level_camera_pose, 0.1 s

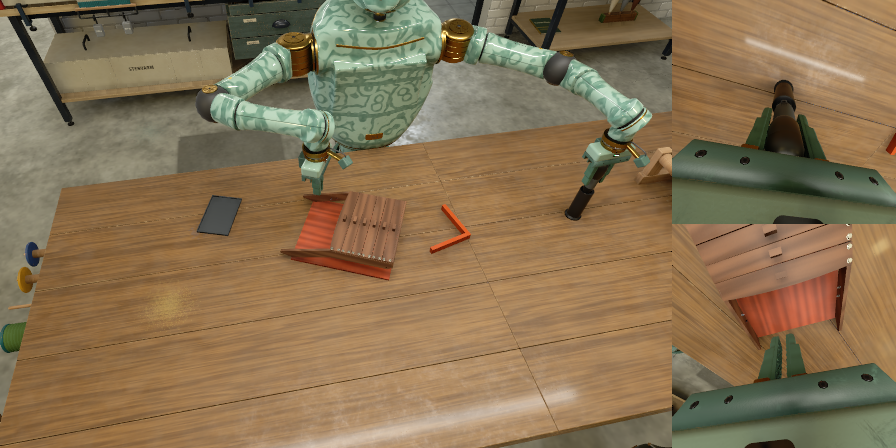R -47 906 885, 0 100 0, -29 0 -96, 8. L 722 917 935, 0 100 -1, -97 0 -25, 34. Base. Camera 1068, 0 77 64, 100 0 0
R488726471500600500471500404008 L680729484500600499403500475034 B500500500

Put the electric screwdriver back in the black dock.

R488726471500600500471500404009 L680730483500600499403500475000
